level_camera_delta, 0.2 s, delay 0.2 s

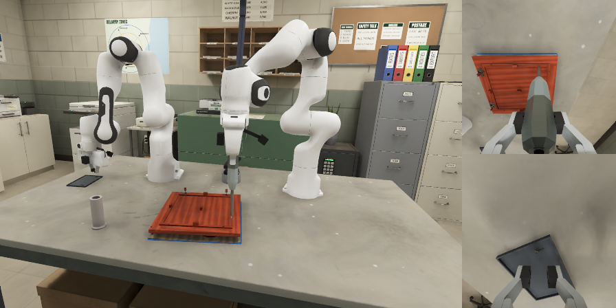R -689 449 1305, 0 100 0, 86 0 -52, 20. L 13 232 825, 0 100 0, -4 0 -100, 34. Camera 494, 1 25 97, 100 -3 0

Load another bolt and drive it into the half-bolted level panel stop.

R500500500 L501511500500500500466
